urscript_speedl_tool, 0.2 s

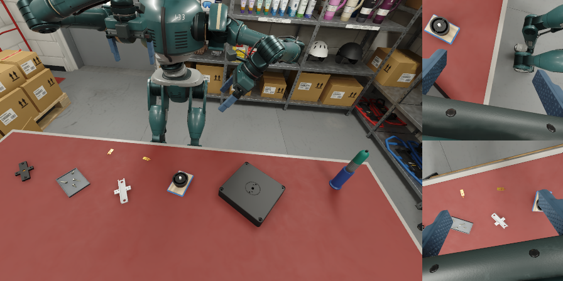R -248 286 666, 0 100 0, 100 0 -8, 110. L 61 372 581, -57 82 5, 8 0 100, 110. Base. Camera 677, 4 71 70, 100 -5 0

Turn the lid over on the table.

speedl(in_tool([0.000, 0.000, 0.000, 0.00, 0.00, 0.00]), a=5) # right
rq_move(0) # right
speedl(in_tool([0.000, 0.000, 0.000, 0.00, 0.00, 0.00]), a=5) # left
rq_move(0) # left
set_base([0.038, 0.146, 0.00])
